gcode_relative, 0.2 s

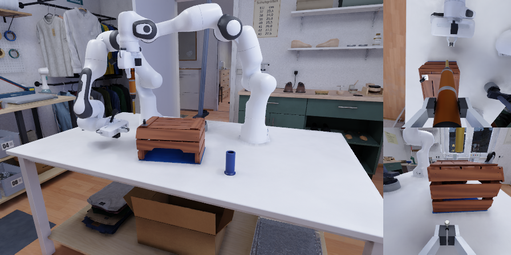R 419 -270 96, -17 98 -11, 98 17 0, 2. L 424 -203 390, 1 -2 -100, -97 -23 -1, 31. Camera 1372 523 468, -88 -38 -29, -39 92 -1

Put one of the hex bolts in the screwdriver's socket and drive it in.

T1 G91 G1 X0.0 Y0.0 Z0.0 A0.0 B0.0 C0.0 S3.4
T2 G91 G1 X-3.2 Y-30.9 Z-29.8 A-0.2 B0.0 C-0.3 S0.0
